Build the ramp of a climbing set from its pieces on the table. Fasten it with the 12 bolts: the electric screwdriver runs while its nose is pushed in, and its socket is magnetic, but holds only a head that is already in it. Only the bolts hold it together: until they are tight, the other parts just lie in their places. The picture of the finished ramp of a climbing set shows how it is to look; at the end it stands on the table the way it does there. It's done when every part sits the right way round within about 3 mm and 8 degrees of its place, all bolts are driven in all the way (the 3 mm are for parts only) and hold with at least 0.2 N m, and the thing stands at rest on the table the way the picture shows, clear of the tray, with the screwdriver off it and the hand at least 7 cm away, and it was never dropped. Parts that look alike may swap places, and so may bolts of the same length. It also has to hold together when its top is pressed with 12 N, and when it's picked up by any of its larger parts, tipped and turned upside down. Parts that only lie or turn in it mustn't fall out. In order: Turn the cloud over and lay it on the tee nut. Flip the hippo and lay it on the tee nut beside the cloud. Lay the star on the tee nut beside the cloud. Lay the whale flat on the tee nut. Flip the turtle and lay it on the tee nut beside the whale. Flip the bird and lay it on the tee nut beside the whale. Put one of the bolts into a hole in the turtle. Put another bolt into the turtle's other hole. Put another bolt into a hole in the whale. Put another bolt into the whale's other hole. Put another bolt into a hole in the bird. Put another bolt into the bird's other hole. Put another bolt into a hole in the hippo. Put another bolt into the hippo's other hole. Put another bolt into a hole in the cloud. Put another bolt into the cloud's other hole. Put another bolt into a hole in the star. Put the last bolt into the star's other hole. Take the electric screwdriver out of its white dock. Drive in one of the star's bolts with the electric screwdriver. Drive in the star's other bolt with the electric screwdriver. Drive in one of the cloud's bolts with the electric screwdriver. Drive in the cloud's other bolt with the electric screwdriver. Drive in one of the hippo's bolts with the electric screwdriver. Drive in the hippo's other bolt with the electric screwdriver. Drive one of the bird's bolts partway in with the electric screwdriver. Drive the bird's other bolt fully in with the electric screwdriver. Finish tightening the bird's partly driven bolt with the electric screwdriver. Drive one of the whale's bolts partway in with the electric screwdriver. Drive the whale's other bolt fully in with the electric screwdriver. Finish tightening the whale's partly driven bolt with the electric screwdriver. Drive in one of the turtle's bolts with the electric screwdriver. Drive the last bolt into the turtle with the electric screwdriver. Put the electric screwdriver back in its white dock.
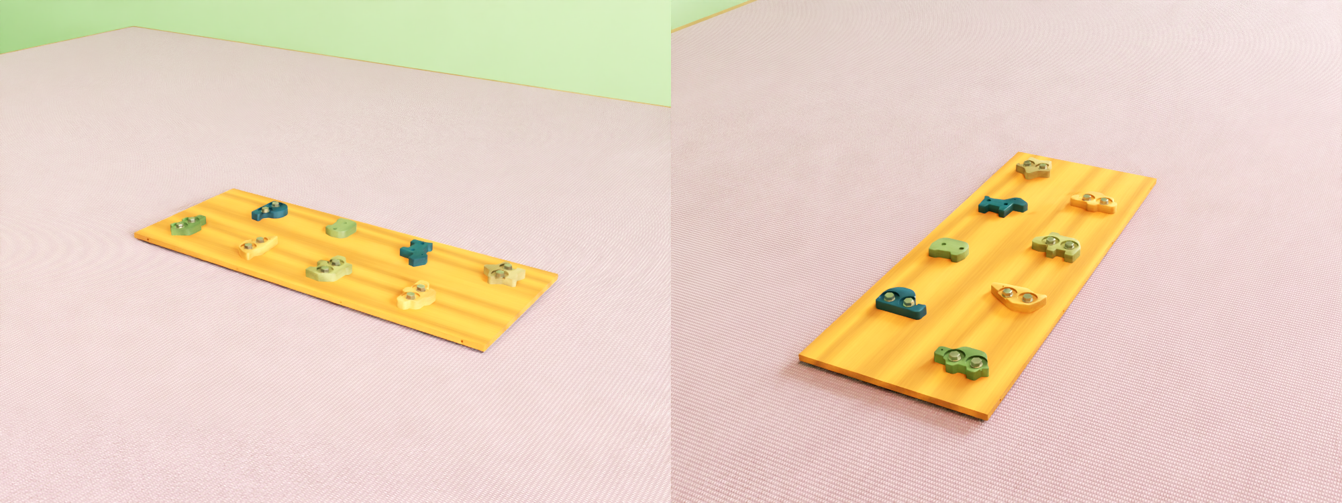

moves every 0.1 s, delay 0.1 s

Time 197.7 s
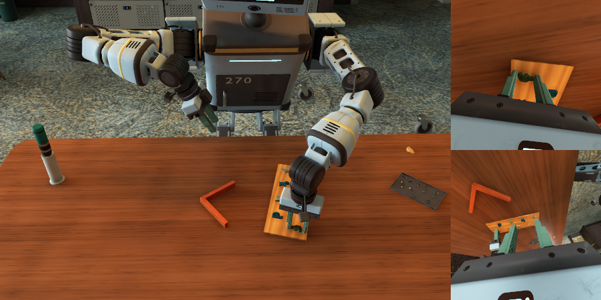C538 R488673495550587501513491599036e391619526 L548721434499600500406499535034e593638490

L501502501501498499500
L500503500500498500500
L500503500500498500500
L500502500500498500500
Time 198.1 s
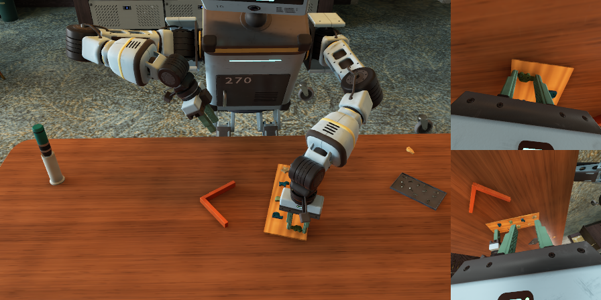C538 R488673495550587501513491599036e391619526 L548722434500600500405500532034e593639490

hold
hold
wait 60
L500502500501500500514
L500502500501500500510
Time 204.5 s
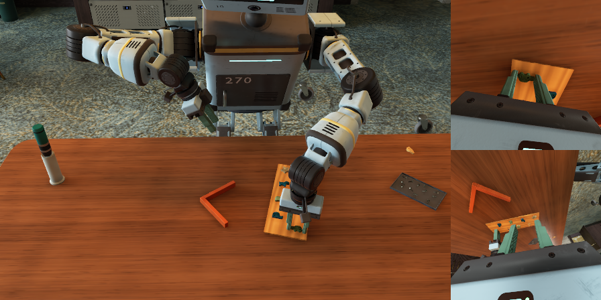C538 R488673495550587501513491599036e391619526 L548722434500600500405500530034e593639490

hold
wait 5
L500499500
L500497500
L500493500
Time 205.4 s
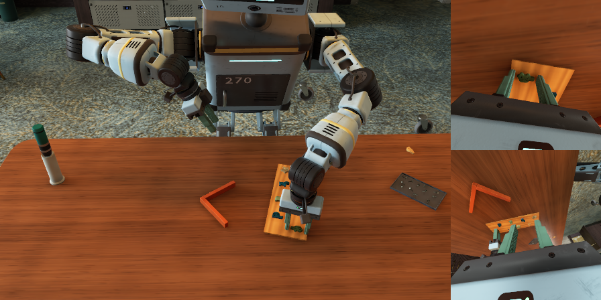C538 R488673495550587501513491599036e391619526 L548722434500600500405500530044e592639490

L501486500
L504480502
L510478507
L519481514500499500522
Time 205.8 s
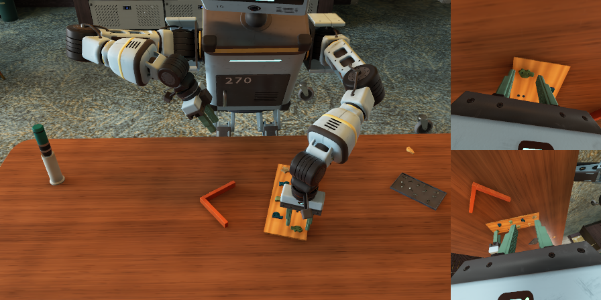C538 R488673495550587501513491599036e391619526 L548716434500600500405500530044e594635490

L528488523500498500500
L534495529500497500500e541480515
Re500500500 L537498532500497500500
L538499531e542487520
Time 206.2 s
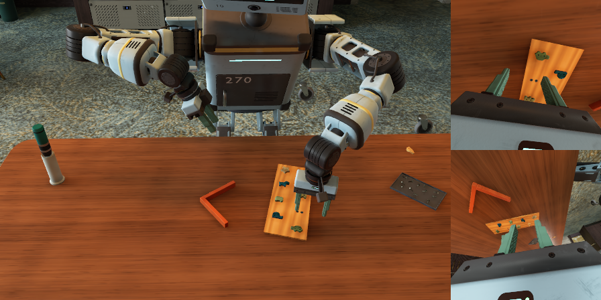C538 R488673495550587501513491599036e391618526 L560711443500600500404500527066e609627495

R499501501500500500500e499505500 L541504532502498500500
L540497527500497500500e543499526
Re500502500 L540503532501497500500
L539499531500497500500e541504531
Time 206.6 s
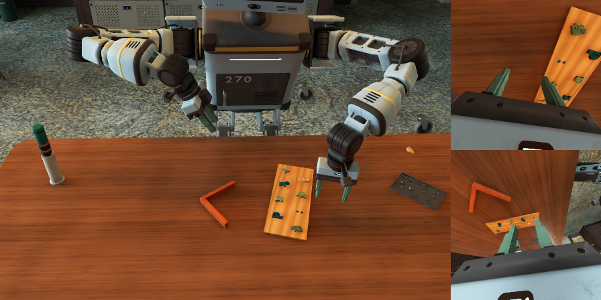C538 R488673495550587501513492599036e390620526 L575711455499600500403500524066e628624505

L538498530500497500500e540510534
L539503532
L538500531501498500500e536514540
L538498532500497500500
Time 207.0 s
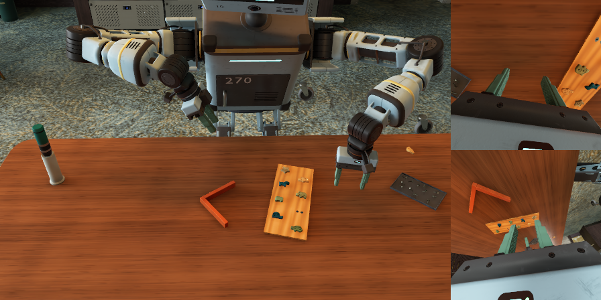C538 R488673495550587501513491599036e390620526 L594711470499600500402499520066e646627519

L539500533500497499500
L538500533501498499500
L536499531501498500500e522517549
L536500531500497500500
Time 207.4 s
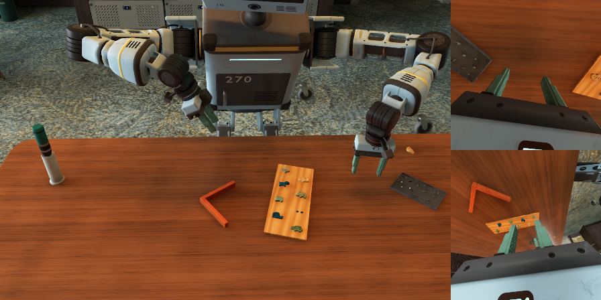C538 R488673495550587501513492599036e390619526 L611710484500600500401500516066e660632539

L539501532500497500500
L540501531500497500500
L539502531
L538501531501498499500
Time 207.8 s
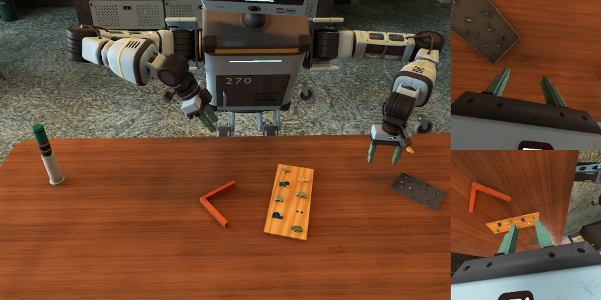C538 R488673495550587501513492599036e390620526 L628711497499600499401499512066e667641563

L539500531501497499500
L538500532501497500500
L538500532500497500500
L538501531
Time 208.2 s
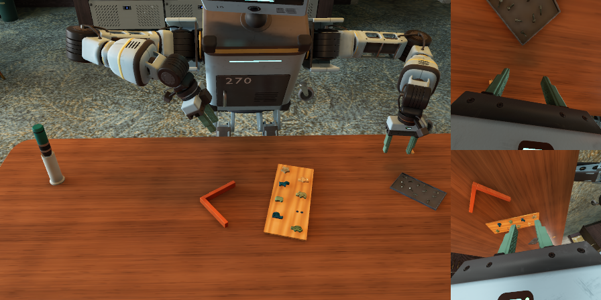C538 R488673495550587501513492599036e390620526 L645711511499600500400499508066e666648585

L537502530500498499500
L532505527501497499500
L523511519e492506518
L515515511500499500500
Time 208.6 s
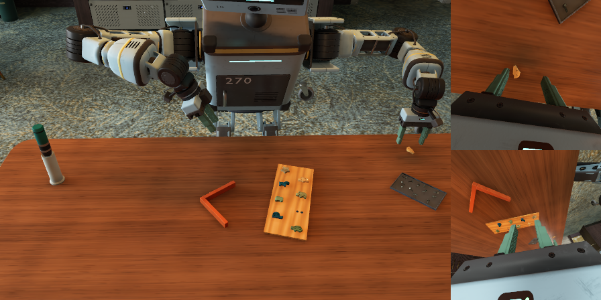C538 R488673495550587501513492599036e390620526 L661712524500600500400500505066e662652601

L507515504
L502513502
R500499500
hold
